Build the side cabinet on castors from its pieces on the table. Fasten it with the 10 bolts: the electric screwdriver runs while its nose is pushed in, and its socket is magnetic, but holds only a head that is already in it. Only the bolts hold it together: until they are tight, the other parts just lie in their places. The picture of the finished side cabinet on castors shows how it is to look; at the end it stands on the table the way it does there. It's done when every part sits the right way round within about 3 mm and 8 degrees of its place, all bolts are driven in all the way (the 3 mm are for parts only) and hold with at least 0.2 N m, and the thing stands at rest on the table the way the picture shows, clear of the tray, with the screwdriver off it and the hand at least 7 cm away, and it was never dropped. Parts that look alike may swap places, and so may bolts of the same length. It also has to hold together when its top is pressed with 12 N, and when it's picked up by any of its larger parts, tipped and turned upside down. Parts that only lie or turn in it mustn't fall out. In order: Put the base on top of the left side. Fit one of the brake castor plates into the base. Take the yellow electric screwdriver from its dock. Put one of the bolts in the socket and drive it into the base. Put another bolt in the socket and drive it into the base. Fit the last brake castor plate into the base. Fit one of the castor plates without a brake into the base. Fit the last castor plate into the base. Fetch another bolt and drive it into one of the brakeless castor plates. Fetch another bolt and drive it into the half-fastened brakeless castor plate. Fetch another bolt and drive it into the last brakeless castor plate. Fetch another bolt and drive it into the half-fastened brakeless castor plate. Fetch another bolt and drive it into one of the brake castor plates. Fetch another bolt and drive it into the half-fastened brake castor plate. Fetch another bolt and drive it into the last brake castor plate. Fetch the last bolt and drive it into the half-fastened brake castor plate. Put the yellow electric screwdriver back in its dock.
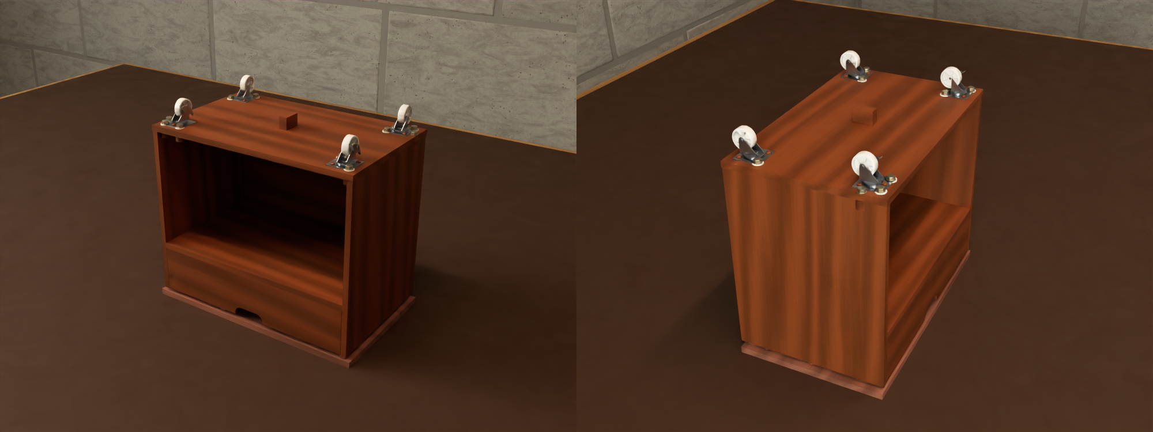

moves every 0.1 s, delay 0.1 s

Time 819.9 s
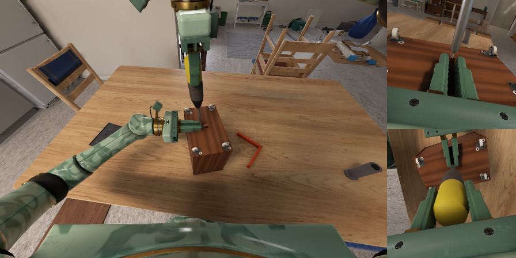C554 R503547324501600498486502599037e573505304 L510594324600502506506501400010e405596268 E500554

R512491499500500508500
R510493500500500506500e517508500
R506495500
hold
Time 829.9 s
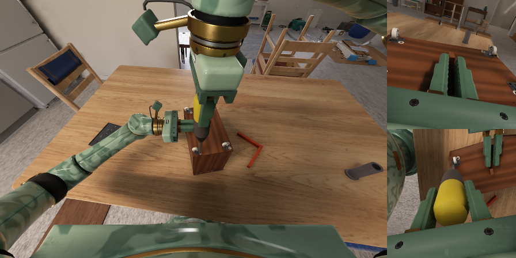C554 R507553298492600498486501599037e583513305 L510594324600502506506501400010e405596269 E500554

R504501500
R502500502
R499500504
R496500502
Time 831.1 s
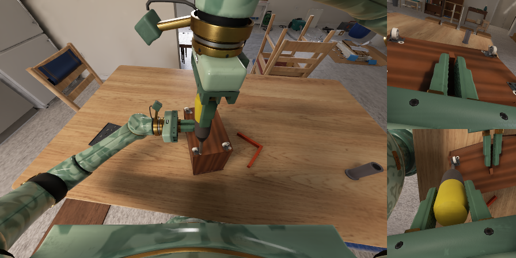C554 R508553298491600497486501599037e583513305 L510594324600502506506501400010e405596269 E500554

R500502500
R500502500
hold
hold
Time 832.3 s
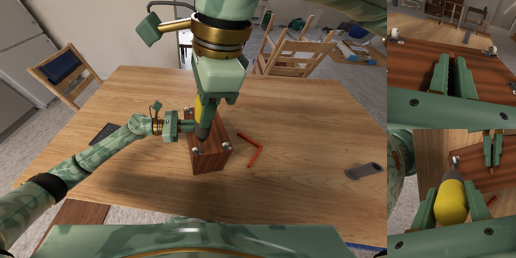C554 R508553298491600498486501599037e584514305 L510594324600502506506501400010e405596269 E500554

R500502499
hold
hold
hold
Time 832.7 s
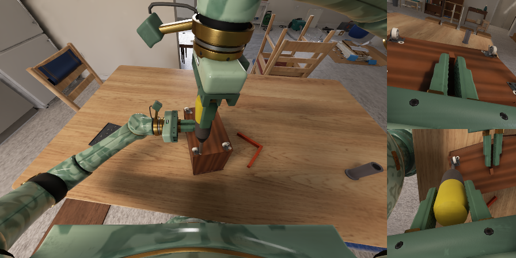C554 R508553298491600498486501599037e584514305 L510594324600502506506501400010e405596269 E500554

hold
R500502500
hold
hold
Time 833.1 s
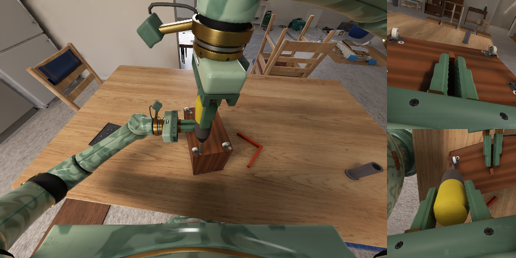C554 R508554298491600498486501599037e584514305 L510594324600502506506501400010e405596269 E500554

hold
hold
hold
hold
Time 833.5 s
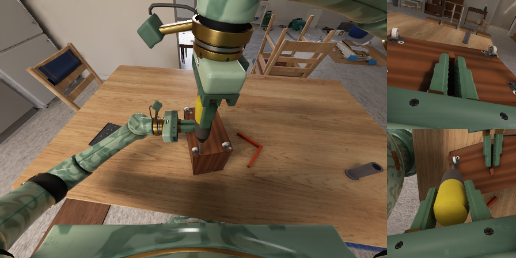C554 R508554298491600498486501599037e584514305 L510594324600502506506501400010e405596269 E500554

hold
R499502499
hold
R500502499
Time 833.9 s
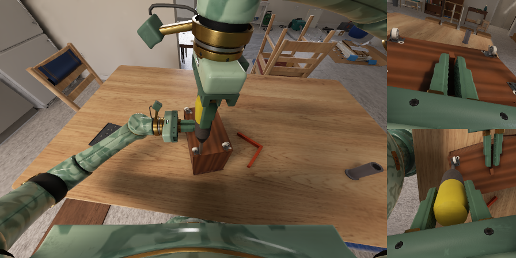C554 R508554298491600498486501599037e584514305 L510594324600502506506501400010e405596269 E500554

hold
R500502499
hold
R499502500
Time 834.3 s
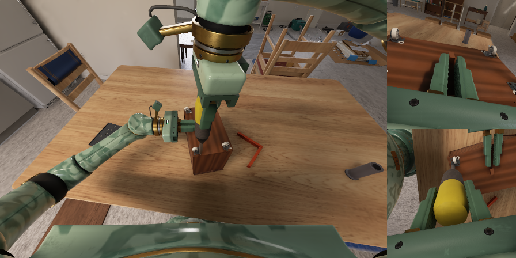C554 R508554298491600498486501599037e584514305 L510594324600502506506501400010e405596269 E500554

R500502500
R500502500
hold
R499501500
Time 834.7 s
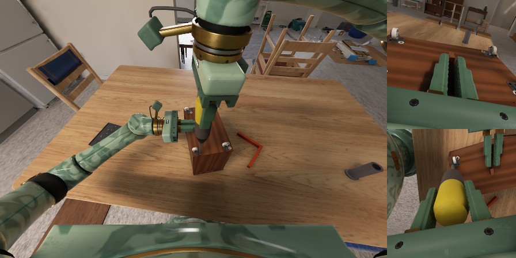C554 R508554298491600498486501599037e584515305 L510594324600502506506501400010e405596269 E500554

hold
hold
hold
hold
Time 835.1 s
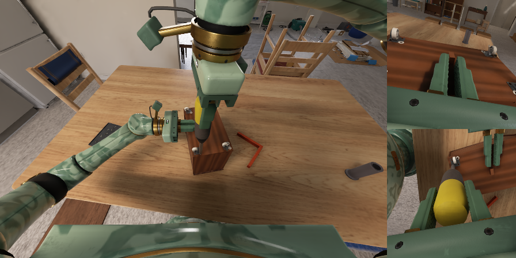C554 R508554298491600497486501599037e584514305 L510594324600502506506501400010e405596269 E500554

R500502499
hold
hold
hold
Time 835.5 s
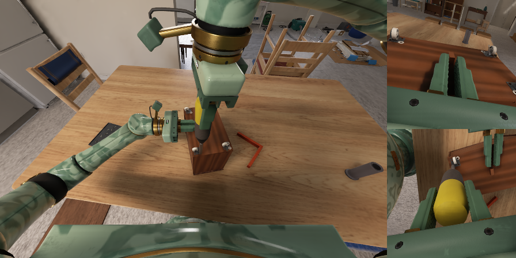C554 R508555298491600498486501599037e584515305 L510594324600502506506501400010e405596269 E500554

hold
R499502500
R499503500
hold
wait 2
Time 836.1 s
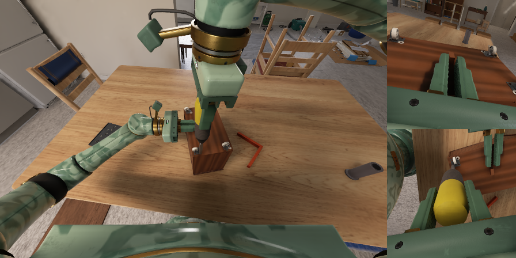C554 R508555298491600498486501599037e583515306 L510594324600502506506501400010e405596269 E500554

hold
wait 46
R500501499
R500499499
R500496500
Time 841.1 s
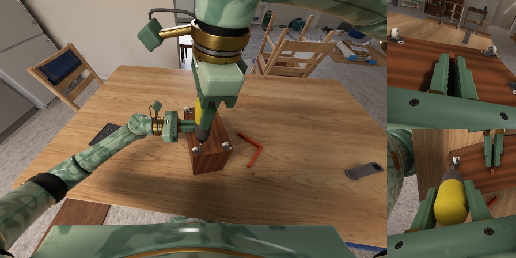C554 R508555298491600498486501599037e584515305 L510594324600502506506501400010e405596269 E500554

R500492500
R500487500
R500478499
R500475501
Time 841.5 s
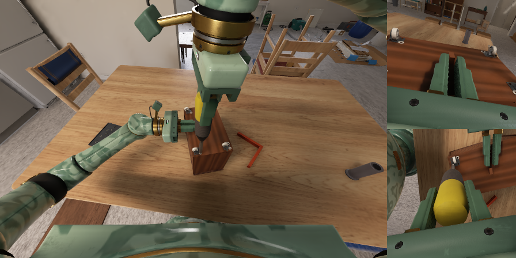C554 R508551298491600497486501599037e584513305 L510594324600502506506501400010e405596268 E500554

R502476509
R504482518 L499498500
R505491526 L494495500
R505498530 L487491499
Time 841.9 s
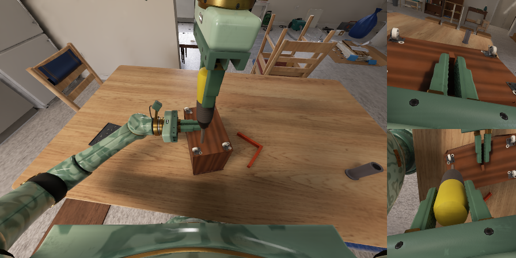C554 R509543305491600497486502599037e584507302 L509593324600502506506500400010e404595268 E500554

R504500531 L477487499497500501500
R504499530 L470488499493499503500
R504498529 L467496500484498506500
R504498526 L468505502477496508500
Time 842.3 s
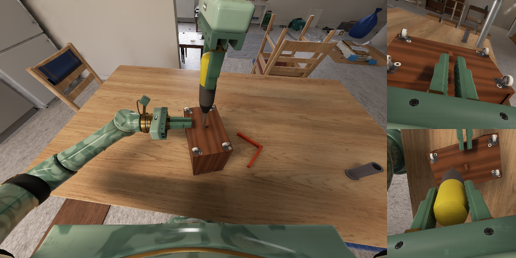C554 R511543317491600497486502599037e584507302 L498589324599507507508489401010e395589266 E500554

R503497520 L470510503473496509500
R502498513 L470513503473495510500
R501498506 L469512503473494510500
L469512502474494510500
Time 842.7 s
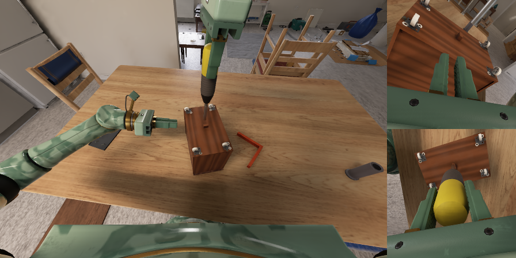C554 R511543324490600497486501599037e583506302 L487594325597522509517458411010e388582265 E500554

L470512503474493510500
L471513503474491510500
R500498499500500501500 L470513502474490511500
L469512502475489511500
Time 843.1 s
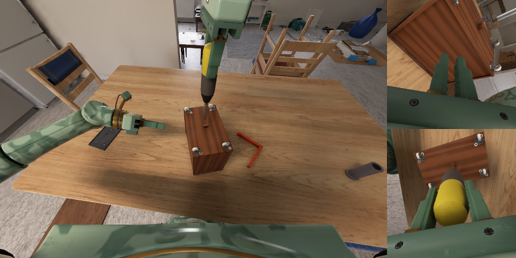C554 R511543324490600498486501599037e583506302 L475599326592538509534431436010e381573264 E500554

L470512503475488511500
L472512503476487510500
L471511503477486510500
L470511503477485511503
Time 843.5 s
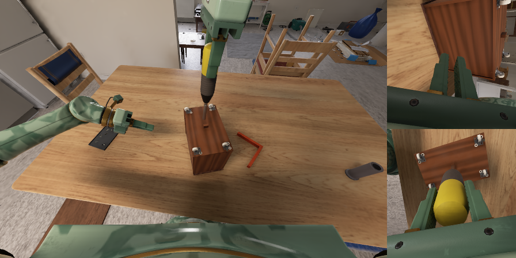C554 R511543324490599497486501599037e584507302 L462605328584553508553421470010e377566263 E500554

L470511503478484511500
L470511503479483511497
L469511502479482510497
L468512502480481510500
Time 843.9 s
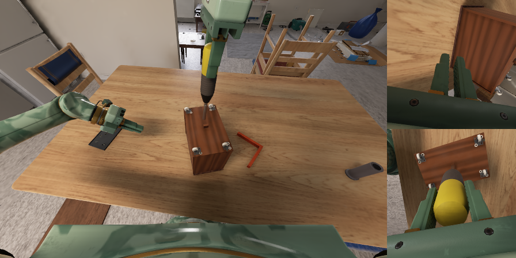C554 R511543324490599497486501599037e584507302 L449610329573567507567426510008e375561262 E500554

L468512502481480511500
L468512503482480511500
L468512502483479511500
L468512502484478511500
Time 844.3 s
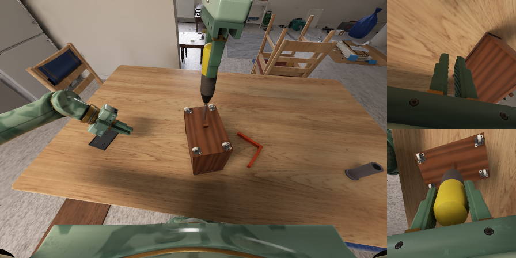C554 R511543324490599497486501599037e584507302 L435615330561579507567444548010e374557261 E500554

L469512502484478511500
L470512502485477511503
L470511503487476511500
L468510503488476511497
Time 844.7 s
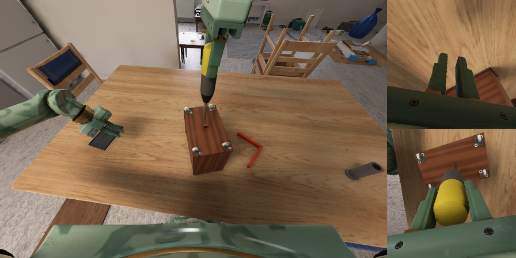C554 R511543324490599497486501599037e584507302 L422621331546589505553468579013e373556261 E500554

L467510503489476511500
L467511503490475511500
L467511504491474511500
L468510504492474511500
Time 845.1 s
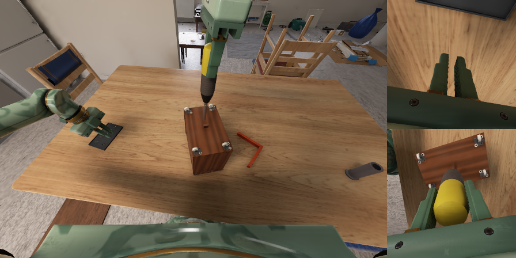C554 R511543324490599497486501599037e584507302 L406626332528596504520490597010e374555261 E500554

L468510504493474512500
L468510503494474512503
L469510502495473511500
L470510502496474511497
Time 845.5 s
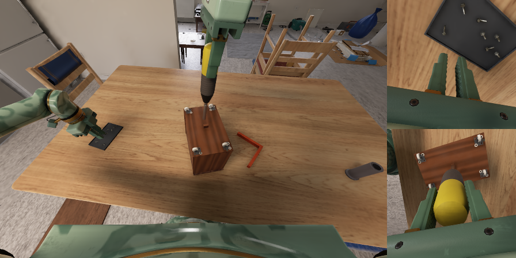C554 R511543324490599497486501599037e584507302 L395629333513599503488499599013e374555263 E500554

L472510502496477511500
L477510502497481509500
L487511500499489505500e503501505
L496511499
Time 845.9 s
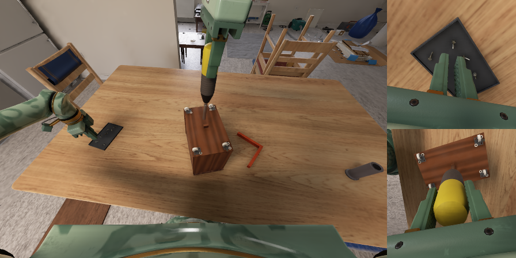C554 R511543324490599497486501599037e584507302 L384635334500600499457500590010e376557265 E500554

L500506499
L501502499500500500503
hold
L500499499500500500497
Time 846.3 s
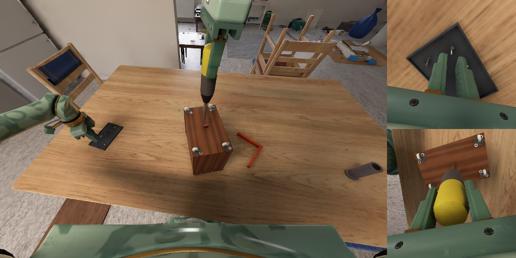C554 R511543324490599497486501599037e584507302 L384637334499600500456500590013e376557266 E500554

hold
hold
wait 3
L500499500500500500503
hold
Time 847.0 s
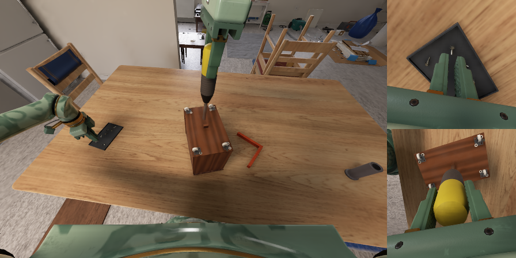C554 R511543324490599497486501599037e584507302 L383636334499600500456500590012e376557266 E500554

L501500499500500500497
L501500499500500500497
L500499499
hold
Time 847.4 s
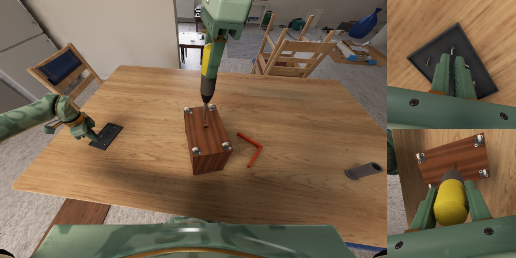C554 R511543324490599497486501599037e584507302 L384637334499600499456500590011e376557266 E500554

hold
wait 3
L500500500500500500503
hold
L500499499500500500497
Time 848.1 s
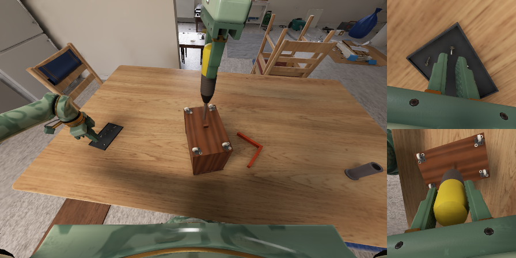C554 R511543324490599497486501599037e584507302 L384637334499600499456500590013e376557266 E500554

L500499499
hold
L501501500
L501503500500501500500
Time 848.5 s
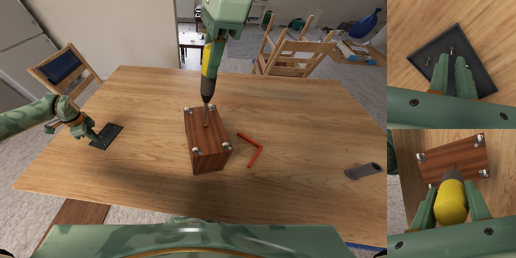C554 R511543324490599497486501599037e584507302 L384637334499600499456500590011e376557266 E500554

L501505499500502500500
L501505499500501500503
L501505499
L500506499500500500497
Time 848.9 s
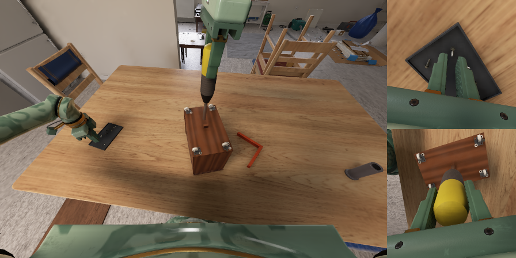C554 R511543324490599497486501599037e584507302 L384639334499600499458500591014e377558266 E500554

L500506499
L500506500
L500506500
L500506500
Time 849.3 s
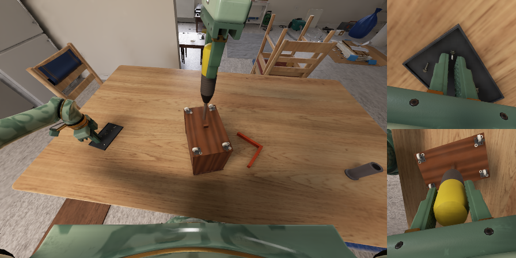C554 R511543324490599497486501599037e584507302 L384642334499600499458501591011e377560267 E500554

L500505500
L500499499500500500503
L500499499500500500503
L499499500500500500497
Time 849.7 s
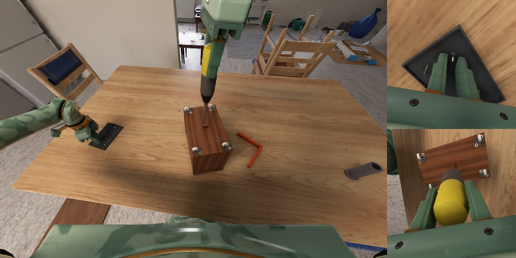C554 R511543324490599497486501599037e584507302 L384642334500600499458501591013e378560267 E500554

hold
L500499500500500500497
L500500500500500500506
hold
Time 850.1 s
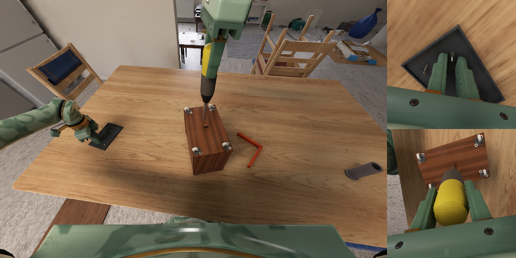C554 R511543324490599497486501599037e584507302 L384642334500600499458501591009e378560267 E500554

hold
L500499499500500500497
hold
L500499499500500500497
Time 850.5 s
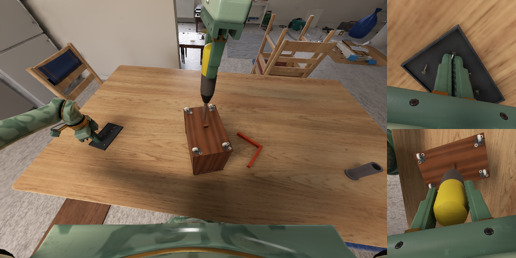C554 R511543324490599497486501599037e584507302 L384642334500600499458501591003e378560267 E500554

hold
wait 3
L500500500501500500506
hold
hold
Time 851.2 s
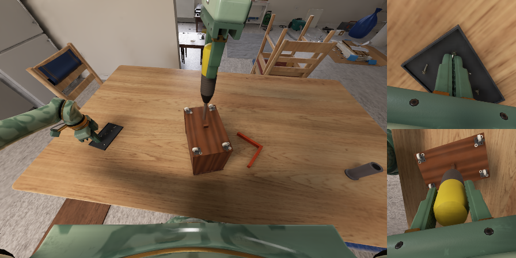C554 R511543324490599497486501599037e584507302 L384642334500600499458500591002e378560267 E500554

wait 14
L500498499
L500493499
L501487499500501500500
L508480498501506498500
